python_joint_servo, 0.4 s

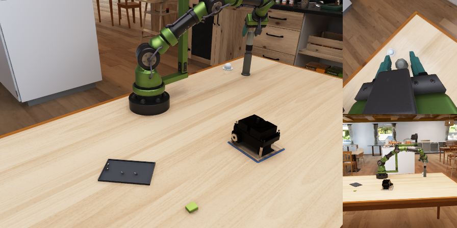R joints -60 49 30 55 -142 -73 129, 32 620 217, -54 40 -74, 60 80 0, 52. Camera 875 -647 553, -66 58 -48, 66 75 0
arm.servo_j([-1.055, 0.851, 0.523, 0.961, -2.473, -1.279, 2.252])
arm.gripper.move(0.052)

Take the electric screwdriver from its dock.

arm.servo_j([-1.051, 0.877, 0.501, 1.041, -2.475, -1.171, 2.149])
